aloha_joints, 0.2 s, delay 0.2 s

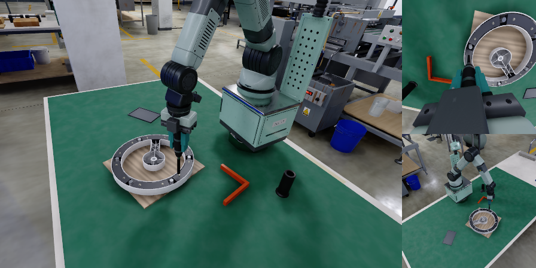R joints -16 34 -1 116 1 31 -21, 414 87 181, 0 0 -100, 59 -81 0, 29. Camera 659 572 616, -45 -68 -58, -85 52 6
[-0.287, 0.588, -0.015, 2.018, 0.023, 0.541, -0.372, 0.31]

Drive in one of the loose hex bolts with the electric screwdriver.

[-0.287, 0.590, -0.015, 2.020, 0.023, 0.536, -0.372, 0.00]
